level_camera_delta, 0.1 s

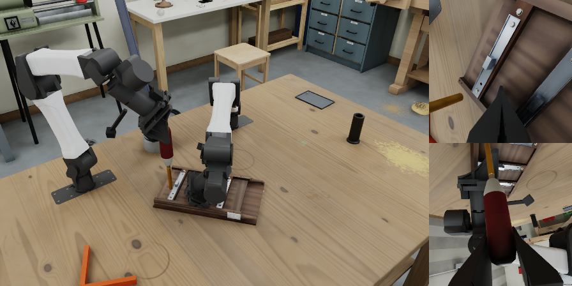R -140 539 796, 70 71 11, -15 0 99, 35. L -100 751 816, -58 80 12, 81 58 9, 0. Camera 782, -1 58 82, 100 2 0

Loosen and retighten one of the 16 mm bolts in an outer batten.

R500500500500500500495 L500500500500500500500
